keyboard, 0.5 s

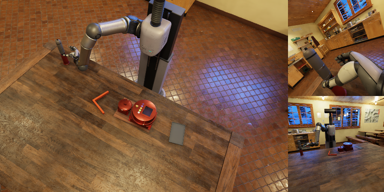R -456 1018 965, -93 18 31, 31 1 95, 70, tips 12 -2 104, 17 81 105, 4 81 105, -11 81 102. Base. Camera 1168, 9 85 52, 100 -10 0

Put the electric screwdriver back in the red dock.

esc
